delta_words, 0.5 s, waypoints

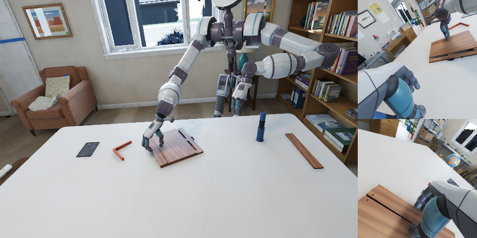R -206 720 962, 7 100 3, -91 7 -41, 47, tips 22 24 153, 30 91 155, 6 91 155. L 316 584 1104, 0 100 0, 54 0 84, 46, tips 21 -24 153, 29 -91 155, 6 -91 154. Base. Camera 760, -4 49 87, 100 9 0

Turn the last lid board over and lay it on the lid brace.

R right 2 up 1 away 1t500500500i500500500m500500500 L right 0 close 1t500500500i500499500m500500500
